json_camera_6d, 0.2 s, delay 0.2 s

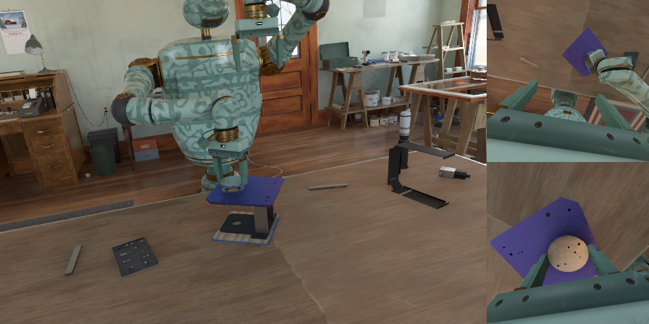R -33 48 993, 10 94 34, -85 -10 52, 73. L 44 -271 957, 9 94 34, -96 17 -23, 110. Base. Camera 537, -9 -94 -34
{"right": {"position": [-0.033, 0.048, 0.993], "rotation": [-0.520, 0.339, -0.784, -0.849, -0.103, 0.519], "gripper": 0.073}, "left": {"position": [0.044, -0.271, 0.957], "rotation": [0.269, 0.309, -0.912, -0.959, 0.170, -0.225], "gripper": 0.110}, "base": [0.000, 0.000, 0.000]}

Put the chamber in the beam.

{"right": {"position": [-0.034, 0.051, 0.995], "rotation": [-0.524, 0.298, -0.798, -0.849, -0.102, 0.519], "gripper": 0.063}, "left": {"position": [0.044, -0.271, 0.957], "rotation": [0.269, 0.309, -0.912, -0.959, 0.170, -0.225], "gripper": 0.110}, "base": [0.000, 0.000, 0.000]}
